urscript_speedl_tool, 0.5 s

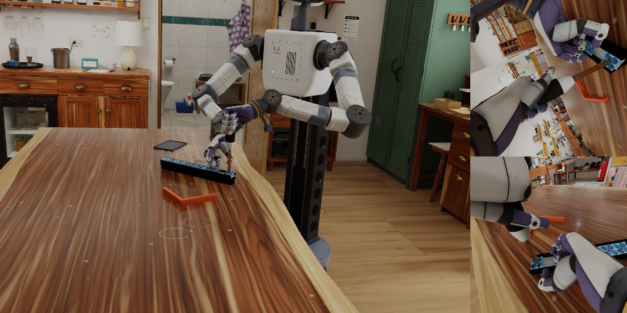R -13 520 1663, 43 71 -56, -80 1 -61, 21, tips 17 22 106, 17 72 107, 6 43 74, -10 40 66, -21 39 60. L -13 384 1588, -32 41 -85, 91 -11 -40, 0, tips 66 -96 78, 21 -32 80, 6 -27 64, -11 -25 55, -27 -28 48. Base. Camera 574, 1 28 96, 100 -5 0

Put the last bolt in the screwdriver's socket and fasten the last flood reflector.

speedl(in_tool([0.000, 0.000, 0.000, 0.00, 0.00, 0.00]), a=5) # right
rq_move(197) # right
set_thumb([0.000, 0.000, 0.000]) # right
set_index([0.000, 0.000, 0.000]) # right
set_middle([0.000, 0.000, 0.000]) # right
set_ring([0.000, 0.000, 0.000]) # right
set_little([0.000, 0.000, 0.000]) # right
speedl(in_tool([-0.005, 0.005, 0.003, 0.00, 0.00, 0.00]), a=5) # left
rq_move(255) # left
set_thumb([0.000, 0.000, 0.000]) # left
set_index([0.000, 0.000, 0.000]) # left
set_middle([0.000, 0.000, 0.000]) # left
set_ring([0.000, 0.000, 0.000]) # left
set_little([0.000, 0.000, 0.000]) # left
set_base([0.000, 0.000, 0.000])
